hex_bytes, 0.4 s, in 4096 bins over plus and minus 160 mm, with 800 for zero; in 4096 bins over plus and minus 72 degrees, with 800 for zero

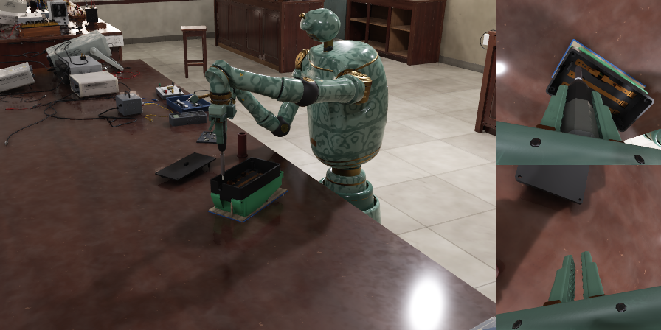R -155 733 2224, -47 84 -27, -88 -44 15, 11. L -89 584 1680, 0 100 0, 26 0 97, 29. Base. Camera 843, 0 37 93, 100 1 0

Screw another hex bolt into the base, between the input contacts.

5439208208C36F4B89E747F87FC82B800800800D39800800800
